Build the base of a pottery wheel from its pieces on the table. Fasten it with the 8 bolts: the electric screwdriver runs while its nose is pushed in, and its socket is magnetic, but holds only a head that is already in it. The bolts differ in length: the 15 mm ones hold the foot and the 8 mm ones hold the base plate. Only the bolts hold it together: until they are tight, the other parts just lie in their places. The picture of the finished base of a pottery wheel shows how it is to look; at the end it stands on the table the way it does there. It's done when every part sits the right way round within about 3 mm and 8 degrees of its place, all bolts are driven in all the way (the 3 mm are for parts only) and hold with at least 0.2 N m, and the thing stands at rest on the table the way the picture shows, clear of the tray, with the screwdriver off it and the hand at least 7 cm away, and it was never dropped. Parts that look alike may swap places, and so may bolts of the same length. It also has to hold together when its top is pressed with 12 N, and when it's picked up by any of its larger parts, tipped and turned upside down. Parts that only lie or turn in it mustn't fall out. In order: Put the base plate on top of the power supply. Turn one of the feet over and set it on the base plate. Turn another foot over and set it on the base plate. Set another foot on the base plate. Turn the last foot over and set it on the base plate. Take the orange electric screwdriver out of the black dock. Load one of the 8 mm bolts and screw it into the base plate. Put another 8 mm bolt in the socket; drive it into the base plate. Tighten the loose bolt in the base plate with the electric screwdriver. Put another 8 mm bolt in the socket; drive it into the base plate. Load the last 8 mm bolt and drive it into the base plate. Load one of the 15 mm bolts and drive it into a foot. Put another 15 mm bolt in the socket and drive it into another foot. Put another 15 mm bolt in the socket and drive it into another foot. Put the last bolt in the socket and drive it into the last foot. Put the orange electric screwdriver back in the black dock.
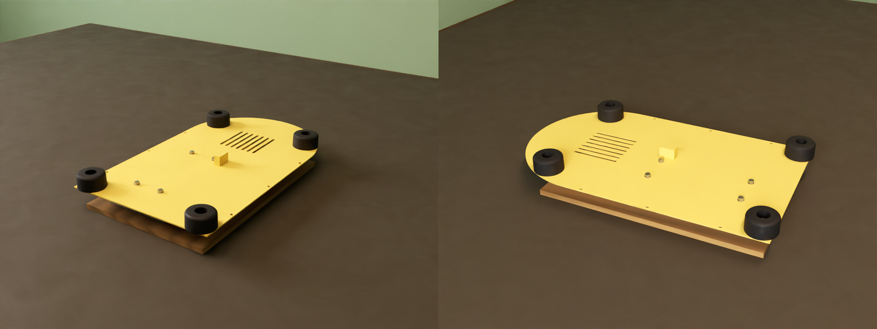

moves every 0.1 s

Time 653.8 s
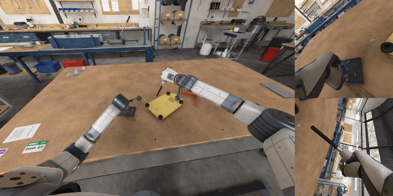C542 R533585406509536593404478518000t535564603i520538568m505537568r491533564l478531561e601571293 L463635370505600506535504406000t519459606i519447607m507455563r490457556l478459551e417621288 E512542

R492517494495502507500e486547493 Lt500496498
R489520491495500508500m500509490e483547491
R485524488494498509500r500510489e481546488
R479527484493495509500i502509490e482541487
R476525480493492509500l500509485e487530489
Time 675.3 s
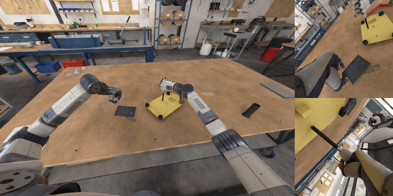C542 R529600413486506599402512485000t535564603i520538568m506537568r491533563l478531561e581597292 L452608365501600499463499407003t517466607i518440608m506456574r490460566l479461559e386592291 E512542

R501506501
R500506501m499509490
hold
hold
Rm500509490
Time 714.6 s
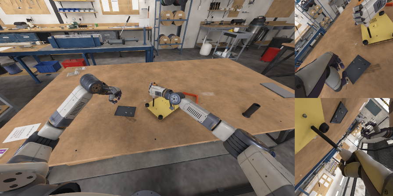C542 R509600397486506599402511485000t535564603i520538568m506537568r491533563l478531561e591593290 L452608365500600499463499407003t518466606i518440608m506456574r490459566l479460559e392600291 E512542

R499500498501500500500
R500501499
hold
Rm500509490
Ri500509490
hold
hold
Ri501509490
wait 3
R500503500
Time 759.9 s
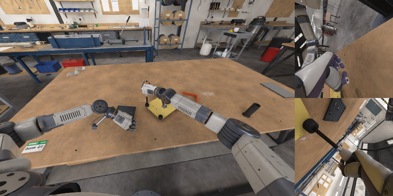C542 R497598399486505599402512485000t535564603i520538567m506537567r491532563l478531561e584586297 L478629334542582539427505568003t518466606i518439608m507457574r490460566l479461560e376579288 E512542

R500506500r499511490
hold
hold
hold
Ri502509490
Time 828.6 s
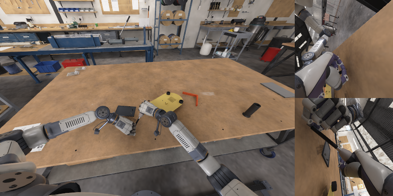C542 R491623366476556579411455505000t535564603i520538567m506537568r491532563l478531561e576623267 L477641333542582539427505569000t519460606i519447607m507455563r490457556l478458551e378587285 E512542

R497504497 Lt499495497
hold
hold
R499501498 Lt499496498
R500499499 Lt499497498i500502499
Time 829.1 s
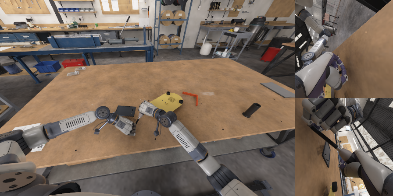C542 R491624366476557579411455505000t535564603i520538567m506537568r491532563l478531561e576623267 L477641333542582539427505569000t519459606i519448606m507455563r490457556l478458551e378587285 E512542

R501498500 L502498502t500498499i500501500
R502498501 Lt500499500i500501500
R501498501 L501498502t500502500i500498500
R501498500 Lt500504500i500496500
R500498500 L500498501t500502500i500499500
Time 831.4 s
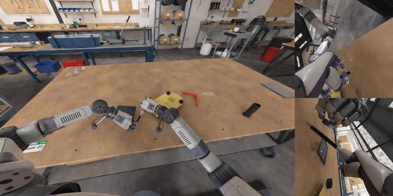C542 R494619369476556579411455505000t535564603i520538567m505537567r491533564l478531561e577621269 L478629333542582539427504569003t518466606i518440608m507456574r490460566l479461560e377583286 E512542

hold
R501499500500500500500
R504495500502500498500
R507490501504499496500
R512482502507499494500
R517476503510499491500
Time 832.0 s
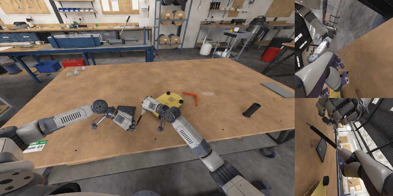C542 R497616369478552582409459502000t535564603i520538567m505537567r491533563l478531561e579620270 L478629333542582539427504569003t518466606i518440608m507456574r490460566l479461560e377584286 E512542

R522469503514498488500
R525465503517498486500
R526463502518498486500
R526464500518497485500
R527465499519497484500
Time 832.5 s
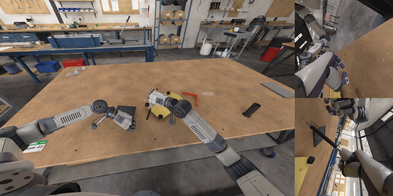C542 R509598371485531594402483490000t535564603i520538567m505537567r491533563l478531561e593611273 L478629333542582539427504569003t518466606i518440608m507456574r490460566l479461560e377584286 E512542

R527469498519497484500
R523478497517498486500e526483496
R519485497514498488500
R513496498510499492500
R509502499506499495500
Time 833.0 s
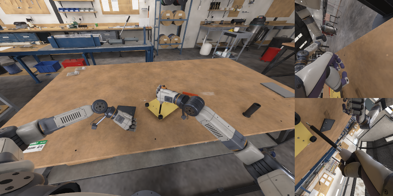C542 R520587370486507599401508485000t535564603i520538567m505537567r491533563l478531561e605602272 L478629333542582539427504569003t518466606i518440608m507456574r490460566l479461560e377583286 E512542

R504508499
R502507500
hold
hold
hold
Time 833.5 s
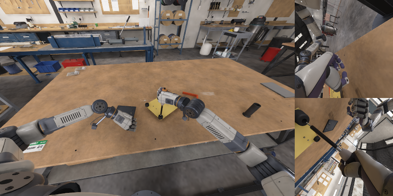C542 R521590370486505599402511485000t535564603i520538567m505537567r491533563l478531561e607602270 L478629333542582539427504569003t518466606i518440608m507456574r490460566l479461560e377583286 E512542

hold
hold
hold
hold
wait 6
R500501499
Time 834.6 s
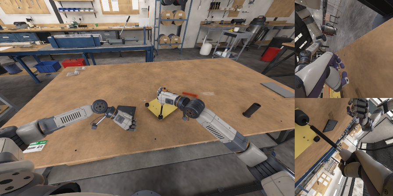C542 R521590370486505599402511485000t535564603i520538567m505537567r491533563l478531561e607602270 L478629333542582539427504569003t518466606i518440608m507456574r490460566l479461560e377583286 E512542

R500503499500500500500
R501506499
R501508499
R501507500
R500506500
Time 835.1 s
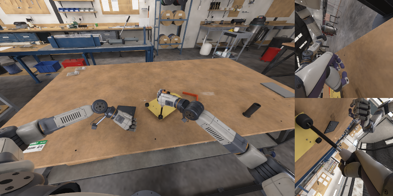C542 R521593369486504599402511485000t535564603i520538567m505537567r491533563l478531561e607603269 L478629333542582539427504569003t518466606i518440608m507456574r490460566l479461560e377583286 E512542

R500504500
R500503499
hold
hold
R500500500
hold
hold
hold
Ri500509490
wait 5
Ri501509490
hold
Rl501508486
hold
hold
hold
R500501500
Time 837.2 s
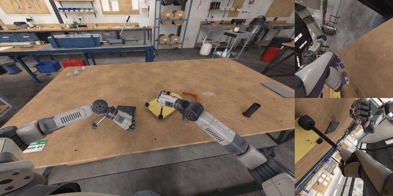C542 R521594369486504599402511485000t535564603i520538567m505537567r491533563l479531561e607603269 L478629333542582539427504569003t518466606i518440608m507456574r490460566l479461560e377583286 E512542

R500502500
R500502500
R500502499l500508486
hold
R500502500
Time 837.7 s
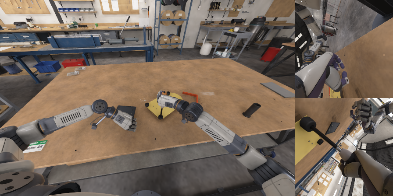C542 R521596369486504599402511485000t535564603i520538568m505537567r491533563l478531561e607604268 L478629333542582539427504569003t518466606i518440608m507456574r490460566l479461560e377583286 E512542

hold
Rr499510488
R500501500
hold
hold
hold
Ri501509490
hold
Rr498510489
hold
hold
Rl500508486
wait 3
R500500501
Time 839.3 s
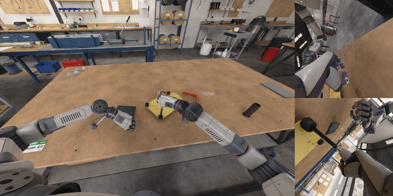C542 R521596370486505599402511485000t535564603i520538567m505537567r490532563l478531561e607603269 L478629333542582539427504569003t518466606i518440608m507456574r490460566l479461560e377583286 E512542

R500500503
R500500504r499511489
R500500501
R499499498
R501499499
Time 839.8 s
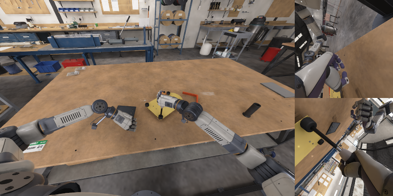C542 R521596370486505599402511485000t535564603i520538567m505537567r491532563l478531561e607603269 L478629333542582539427504569003t518466606i518440608m507456574r490460566l479461560e377583286 E512542

R502499501501500500500
R501499502
R498499501
R499499499
R501499497
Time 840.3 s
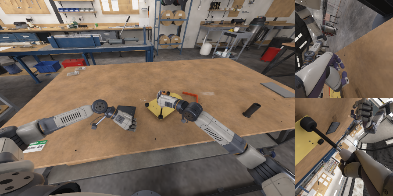C542 R521596370486505599402511485000t535564603i520538567m505537567r491532563l478531561e607603269 L478629333542582539427504569003t518466606i518440608m507456574r490460566l479461560e377583286 E512542

R501499498
R500499501
Rr499511490
R500500501
hold
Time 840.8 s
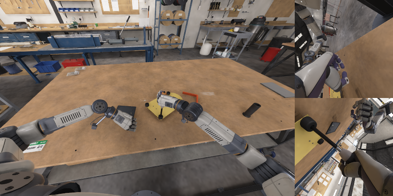C542 R521596370486504599402511485000t535564603i520538567m505537567r491533564l478531561e607603269 L478629333542582539427504569003t518466606i518440608m507456574r490460566l479461560e377583286 E512542

hold
hold
hold
Rr498510489
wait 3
Ri502509491
hold
hold
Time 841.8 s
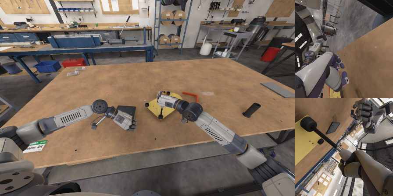C542 R521596370486504599402511485000t535564603i521538568m505537567r491533564l478531561e607603269 L478629333542582539427504569003t518466606i518440608m507456574r490460566l479461560e377583286 E512542

Rl499508486
Ri501509490
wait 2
Rl500508486
R500501500i500509490m499509491
R500503500
R500505500r499510489
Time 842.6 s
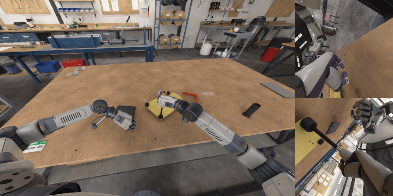C542 R521596370486504599402511485000t535564603i520538568m505537568r490533564l478531561e607603269 L478629334542582539427504569003t518466606i518440608m507456574r490460566l479461560e377583286 E512542

R500506501
R500507501
R500506501
R500506501l501508486
Ri501509490m500509490
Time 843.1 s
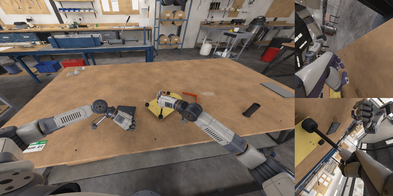C542 R521597370486505599402511485000t535564603i520538568m505537568r491533564l478531561e607603269 L478629334542582539427504569003t518466606i518440608m507456574r490460566l479461560e377584286 E512542

hold
R500504500
R500502500
R500500499
R500499499
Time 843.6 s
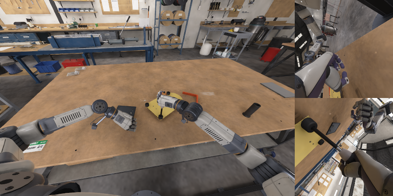C542 R521596370486505599402511485000t535564603i520538568m505537568r491533564l478531561e607603269 L478629333542582539427504569003t518466606i518440608m507456574r490460566l479461560e377584286 E512542

hold
hold
hold
hold
Rm500509490l500508486
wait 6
R500502500
R500504501
R500505501
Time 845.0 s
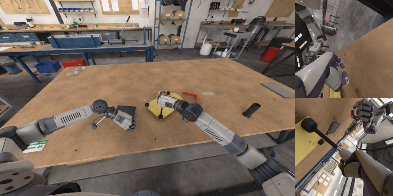C542 R521597370486505599402511485000t535564603i520538568m506537567r491533564l478531561e607603269 L478629334542582539427504569003t518466606i518440608m507456574r490460566l479461560e377583286 E512542

R500505501
R500505501
R500505501
R500505501
R500506500
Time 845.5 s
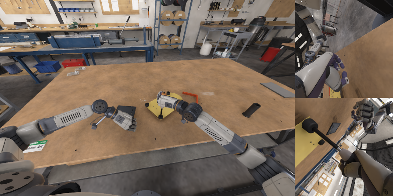C542 R521597370486505599402511485000t535564603i520538568m506537567r491533564l478531561e607603269 L478629334542582539427504569003t518466606i518440608m507456574r490460566l479461560e377584286 E512542

Ri502509490
hold
hold
hold
hold
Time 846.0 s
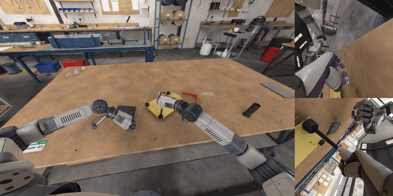C542 R521598370486505599402511485000t535564603i521538568m506537567r491533563l478531561e607603269 L478629334542582539427504569003t518466606i518440608m507456574r490460566l479461560e377584286 E512542

Ri501509490
hold
hold
hold
Ri500509490
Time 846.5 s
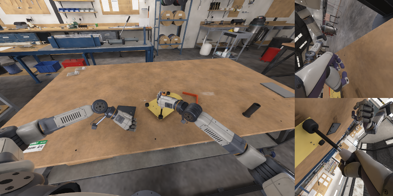C542 R521598370486505599402511485000t535564603i520538568m506537567r491533563l478531561e607603269 L478629334542582539427504569003t518466606i518440608m507456574r490460566l479461560e377584286 E512542

hold
hold
R501505501
hold
hold
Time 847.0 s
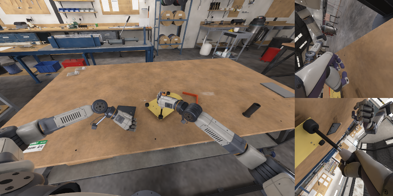C542 R521598370486505599402511485000t535564603i520538568m506537567r491533564l478531561e608603269 L478629334542582539427504569003t518466606i518440608m507456574r490460566l479461560e377583286 E512542

hold
hold
R500504500
hold
hold
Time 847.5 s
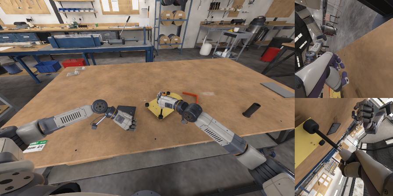C542 R521598370486505599402511485000t535564603i520538568m506537567r491533564l478531561e607603269 L478629334542582539427504569003t518466606i518440608m507456574r490460566l479461560e377584286 E512542

Ri501508489e502498500
R500505500
hold
hold
hold
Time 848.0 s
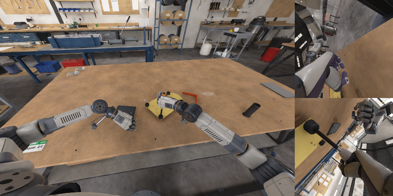C542 R521598370486505599402511485000t535564603i520538567m506537567r491533563l478531561e608602269 L478629334542582539427504569003t518466606i518440608m507456574r490460566l479461560e377583286 E512542

hold
R500505501
hold
hold
Rr499510488l500508486
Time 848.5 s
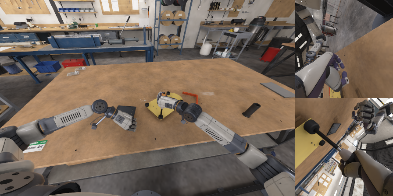C542 R521598370485505599402511485000t535564603i520538567m506537567r491533564l478531561e608602270 L478629334542582539427504569003t518466606i518440608m507456574r490460566l479461560e377584286 E512542

Ri501509490
R500505500
hold
hold
R500505501
hold
hold
hold
hold
R500505500
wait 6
Rr499510489
hold
hold
hold
hold
Rl500508485
hold
hold
hold
L500500501499500500500
